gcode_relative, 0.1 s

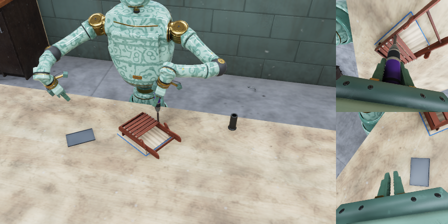R 482 -293 192, -32 27 -91, 65 76 0, 9. L 432 186 206, 3 -35 -94, 100 8 0, 32. Base. Camera 1659 533 1214, -74 -17 -65, -22 98 0

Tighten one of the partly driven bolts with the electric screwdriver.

T1 G91 G1 X0.0 Y0.0 Z0.0 A0.0 B0.0 C0.0 S9.7
T2 G91 G1 X-1.1 Y0.7 Z-0.2 A0.0 B0.0 C0.0 S0.5
